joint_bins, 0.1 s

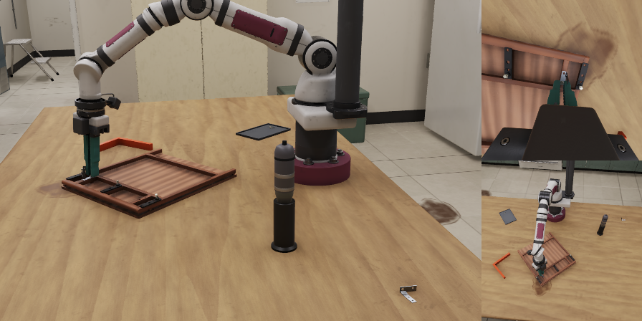R joints 3 60 65 -15 59 -68, 539 -28 797, 8 1 -100, 74 -67 6, 6. Camera 360 1285 1254, -13 -94 -33, -99 14 -2

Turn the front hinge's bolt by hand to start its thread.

128 128 128 128 128 136 11
